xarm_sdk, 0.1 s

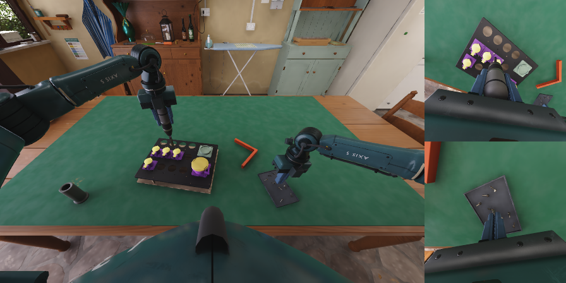R 408 -266 40, -7 11 -99, 9 -99 -11, 2. L 546 176 224, 1 -1 -100, 25 -97 2, 35. Base. Head 0 44. Camera 112 0 538, 72 0 -70, 0 -100 0
right.set_servo_cartesian([407.6, -266.3, 39.6, -173.5, 3.6, 5.7])
right.set_gripper_position(15)
left.set_servo_cartesian([546.4, 176.3, 223.5, 179.1, -0.6, 14.7])
left.set_gripper_position(269)
base.move(0.0, 0.0, 0.0)
head.move(0.0, 44.1)

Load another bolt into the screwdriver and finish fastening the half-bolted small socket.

right.set_servo_cartesian([402.7, -254.1, 43.5, -167.8, 1.6, 18.5])
right.set_gripper_position(0)
left.set_servo_cartesian([528.5, 153.1, 249.0, 176.7, -0.5, 13.5])
left.set_gripper_position(197)
